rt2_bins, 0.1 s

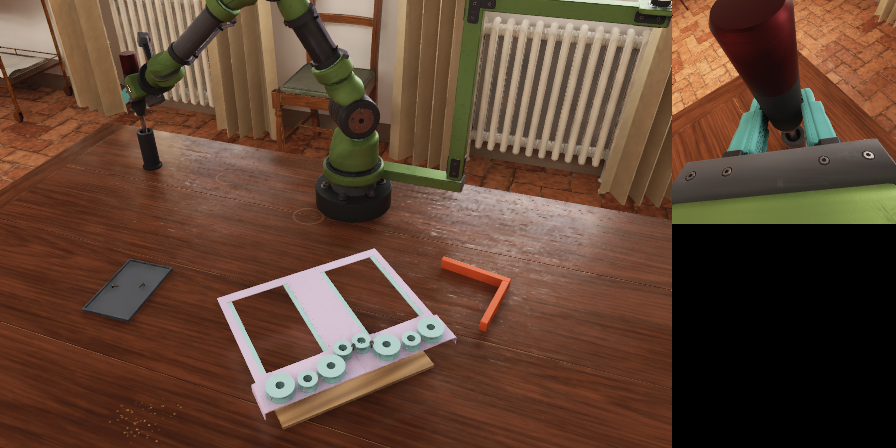R 17 -529 952, -40 -76 -51, -89 47 0, 38. Camera 1028 359 1478, -76 -30 -58, -35 93 -1

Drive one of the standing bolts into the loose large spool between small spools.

0 128 128 145 126 129 131 179
